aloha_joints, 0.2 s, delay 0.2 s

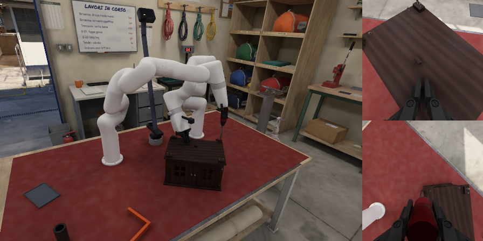R joints 38 21 22 76 -12 66 17, 435 198 360, 22 25 -95, 70 -71 -2, 36. L joints 41 -15 19 143 -42 46 98, 347 18 204, 58 10 -81, 17 -99 0, 7. Camera 1110 -556 762, -74 52 -42, 55 83 5
[0.708, -0.258, 0.338, 2.492, -0.731, 0.802, 1.716, 0.08, 0.671, 0.363, 0.386, 1.327, -0.204, 1.154, 0.292, 0.41]

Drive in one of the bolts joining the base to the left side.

[0.704, -0.252, 0.337, 2.500, -0.741, 0.792, 1.724, 0.10, 0.687, 0.366, 0.382, 1.260, -0.220, 1.237, 0.293, 0.30]
